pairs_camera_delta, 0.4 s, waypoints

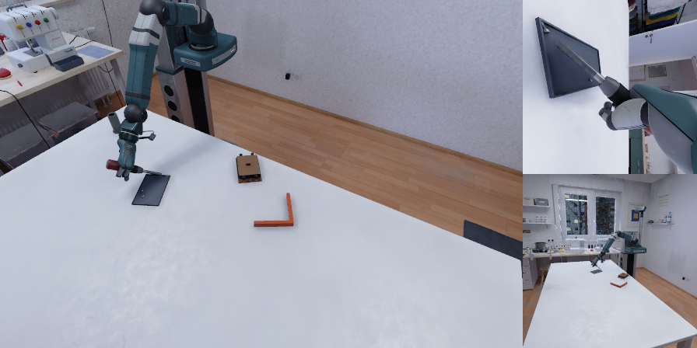R -513 13 1003, -56 73 40, 33 64 -69, 0, tips 35 65 102, 20 40 64, 6 40 64. Base. Camera 780, 2 -70 -71

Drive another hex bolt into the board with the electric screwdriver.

position x=+6 y=+5 z=+11 rotation rx=+1.4 ry=+2.8 rz=-0.8 thumb thumb_x=+0 thumb_y=+1 thumb_z=+0 index index_x=+2 index_y=+9 index_z=-6 middle middle_x=+0 middle_y=+5 middle_z=-3 | base forward=+0 left=+0 turn_left=+0.0
